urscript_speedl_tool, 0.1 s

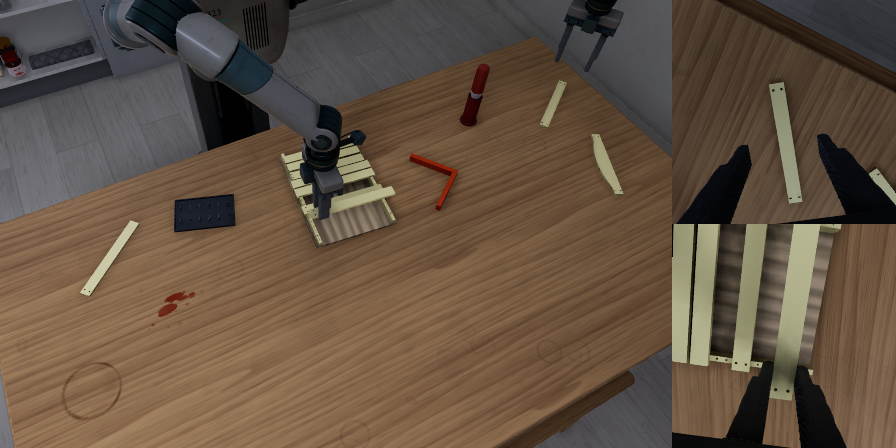R -15 1034 756, -2 100 -1, 36 0 -93, 23. L 680 1002 1250, 0 100 0, 88 0 -48, 72. Base. Camera 1133, 2 82 57, 100 -2 0

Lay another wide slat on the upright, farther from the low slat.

speedl(in_tool([0.000, 0.001, 0.094, 0.00, 0.00, 0.00]), a=5) # right
rq_move(216) # right
speedl(in_tool([0.000, 0.000, 0.000, 0.00, 0.00, 0.00]), a=5) # left
rq_move(111) # left
set_base([0.000, 0.000, 0.00])
